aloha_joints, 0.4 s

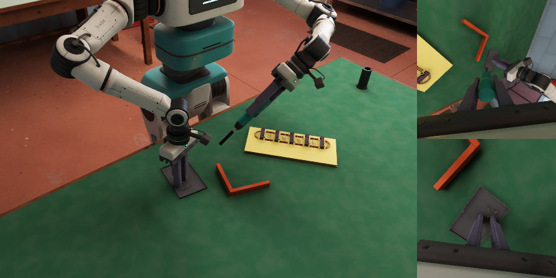R joints 80 63 -114 109 -107 61 33, 376 -320 16, -1 0 -100, 31 -95 0, 19. L joints 68 23 -74 87 -75 68 -116, 428 -76 199, -24 -67 -70, 26 -74 61, 35. Torso joints 399. Base. Camera 1063 -785 854, -59 50 -63, 63 77 1
[1.185, 0.403, -1.283, 1.514, -1.302, 1.184, -2.021, 0.27, 1.389, 1.103, -1.989, 1.909, -1.872, 1.061, 0.584, 0.14, 0.399, 0.000, 0.000, 0.000]

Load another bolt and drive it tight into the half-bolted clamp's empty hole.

[1.184, 0.404, -1.282, 1.515, -1.300, 1.184, -2.023, 0.19, 1.394, 1.106, -1.985, 1.915, -1.869, 1.069, 0.588, 0.14, 0.399, 0.000, 0.000, 0.000]
